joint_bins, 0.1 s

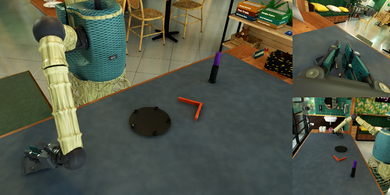R joints 125 21 -7 78 -52 -101 -30, 651 -622 60, -80 -47 -36, -51 86 0, 16. Torso joints 429. Camera 1401 -633 830, -63 48 -61, 58 81 3

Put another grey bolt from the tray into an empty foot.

127 127 129 128 126 130 127 48 128
